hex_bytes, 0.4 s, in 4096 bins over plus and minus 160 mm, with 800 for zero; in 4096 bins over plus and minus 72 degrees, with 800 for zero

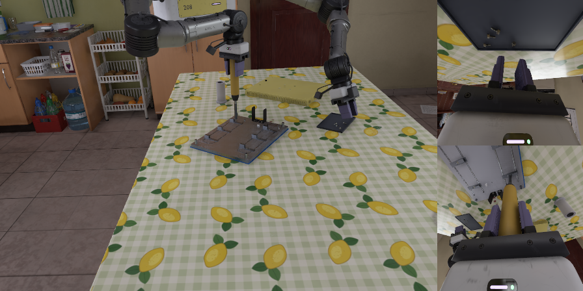R 37 359 1242, 0 100 0, -75 0 66, 31. L 446 524 1184, 25 91 -34, 79 1 61, 24. Base. Camera 571, -3 47 88, 100 6 0

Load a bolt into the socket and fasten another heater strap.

804805808800800800FFF8168058337F97F9804BFE800800800
